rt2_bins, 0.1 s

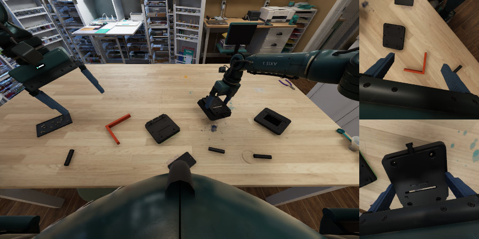R 576 -179 863, 0 22 -98, 44 -88 -20, 106. L 395 282 1038, -1 -31 -95, -56 79 -25, 103. Base. Head 0 48. Camera 108 0 1271, 67 0 -74, 0 -100 0

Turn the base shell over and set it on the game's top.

0 116 139 137 155 131 121 32 130 117 129 105 139 143 16 128 128 128 128 128
